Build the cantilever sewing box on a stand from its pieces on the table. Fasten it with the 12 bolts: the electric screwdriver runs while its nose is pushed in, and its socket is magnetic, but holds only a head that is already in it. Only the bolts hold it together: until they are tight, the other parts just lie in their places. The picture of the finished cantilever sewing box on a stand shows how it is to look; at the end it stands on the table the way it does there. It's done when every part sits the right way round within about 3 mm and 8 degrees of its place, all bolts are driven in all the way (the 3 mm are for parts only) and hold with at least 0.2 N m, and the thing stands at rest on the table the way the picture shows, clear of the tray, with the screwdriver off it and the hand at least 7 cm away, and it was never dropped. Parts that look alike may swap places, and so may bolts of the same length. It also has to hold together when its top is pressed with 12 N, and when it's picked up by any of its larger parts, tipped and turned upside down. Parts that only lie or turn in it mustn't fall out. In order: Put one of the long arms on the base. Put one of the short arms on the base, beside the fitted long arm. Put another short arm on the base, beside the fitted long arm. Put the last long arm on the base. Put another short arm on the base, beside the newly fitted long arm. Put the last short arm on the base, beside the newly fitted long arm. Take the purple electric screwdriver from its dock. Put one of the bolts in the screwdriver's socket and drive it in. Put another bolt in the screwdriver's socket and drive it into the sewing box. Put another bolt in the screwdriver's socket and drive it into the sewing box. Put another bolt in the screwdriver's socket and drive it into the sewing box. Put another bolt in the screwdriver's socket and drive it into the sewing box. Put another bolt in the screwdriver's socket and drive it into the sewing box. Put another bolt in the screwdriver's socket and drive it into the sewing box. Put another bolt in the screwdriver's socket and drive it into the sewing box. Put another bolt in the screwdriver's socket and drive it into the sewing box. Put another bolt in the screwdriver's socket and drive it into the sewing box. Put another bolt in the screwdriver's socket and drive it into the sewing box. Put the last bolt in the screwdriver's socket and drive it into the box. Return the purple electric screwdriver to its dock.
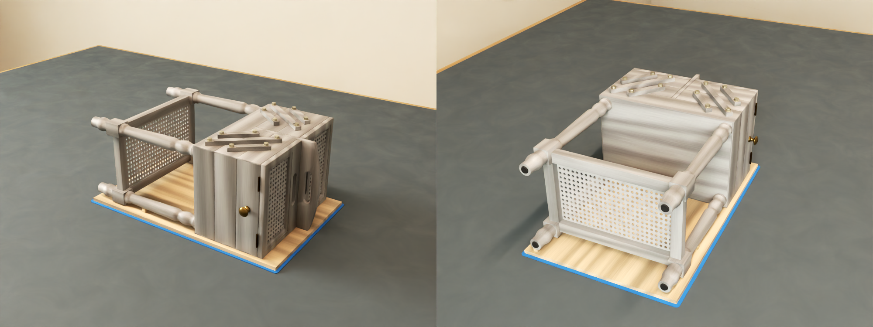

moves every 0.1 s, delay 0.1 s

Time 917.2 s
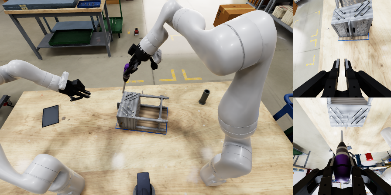C551 R478618389443582503489496401033e540538312 L413661388560577520495529405012e323584305

R516512504500506484500 L457521507505517517500
R511512503500504489500 L457521506505517517500
R505509502 L456521507505517517500
R501506500500501498500 L454522507504518516500e500507512
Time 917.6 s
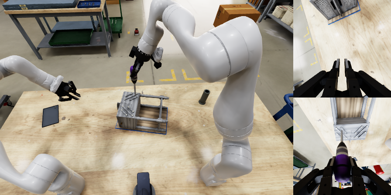C551 R484623390461592506481499402033e535540310 L394669390545588515465533412012e323586308

R500503500 L453521507502519516500
R499502500 L453520508502518516500
R500500501 L454519509501519515500
L453522508500519515500e501510517
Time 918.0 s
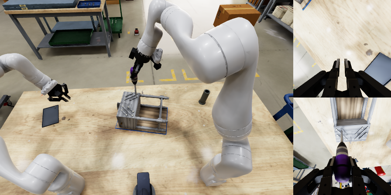C551 R484625391462592507481499402033e533540310 L375678394528596509437525427012e323589312

L453520507499519515500
L453518506499519514500
L458518505499518513500
L463521505498516511500
